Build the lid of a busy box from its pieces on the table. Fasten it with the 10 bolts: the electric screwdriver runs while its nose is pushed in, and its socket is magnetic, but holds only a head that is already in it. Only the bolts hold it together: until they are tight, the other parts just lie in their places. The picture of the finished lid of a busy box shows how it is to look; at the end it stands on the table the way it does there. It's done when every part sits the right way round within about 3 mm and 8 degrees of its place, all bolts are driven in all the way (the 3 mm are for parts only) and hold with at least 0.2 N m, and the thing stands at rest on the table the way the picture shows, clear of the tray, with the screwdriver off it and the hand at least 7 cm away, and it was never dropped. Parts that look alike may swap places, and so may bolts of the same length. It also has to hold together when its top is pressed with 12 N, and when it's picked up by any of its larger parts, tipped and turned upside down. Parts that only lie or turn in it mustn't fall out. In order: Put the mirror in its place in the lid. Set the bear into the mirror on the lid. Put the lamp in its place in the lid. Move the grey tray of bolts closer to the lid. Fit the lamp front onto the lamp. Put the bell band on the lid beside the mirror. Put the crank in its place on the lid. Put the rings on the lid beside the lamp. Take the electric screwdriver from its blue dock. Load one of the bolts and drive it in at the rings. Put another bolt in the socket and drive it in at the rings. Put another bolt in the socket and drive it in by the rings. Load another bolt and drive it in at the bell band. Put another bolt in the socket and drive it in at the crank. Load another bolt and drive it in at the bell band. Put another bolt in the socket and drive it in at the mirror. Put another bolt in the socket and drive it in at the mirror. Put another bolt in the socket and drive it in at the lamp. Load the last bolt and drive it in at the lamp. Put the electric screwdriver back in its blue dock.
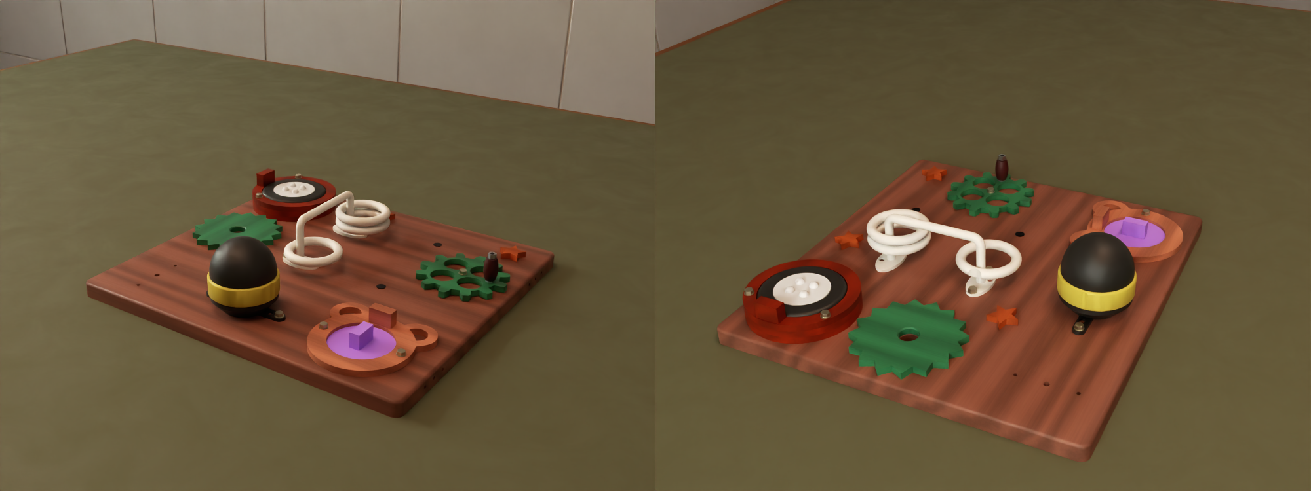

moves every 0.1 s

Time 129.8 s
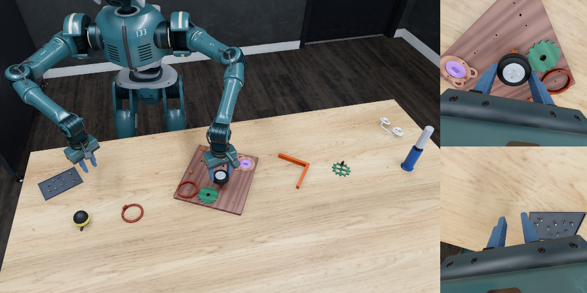C546 R378747459500600505434503425028e317676507 L498748451502600501408503461059e511667520

hold
hold
hold
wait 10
L498500500
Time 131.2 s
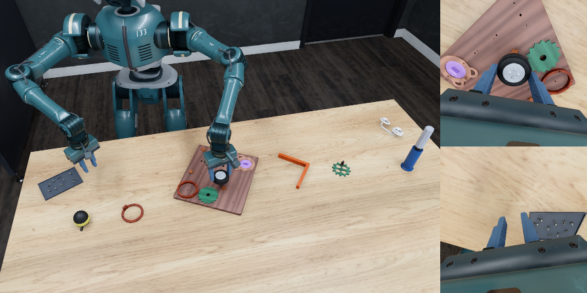C546 R378747459500600505434503425028e317676507 L498748451502600501408503461059e511667520

L493501499
L484501497500499500500
L472501494500498500500
L462501492500497500500
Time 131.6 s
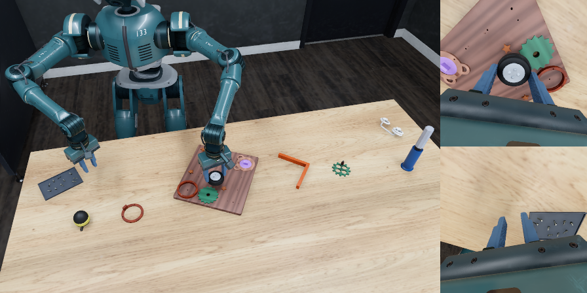C546 R378747459500600505434503425028e317676507 L491749450502600501409503459059e508668518

L455504492500496500500
L456507492500497500500
L464510494500498500500
L476510496
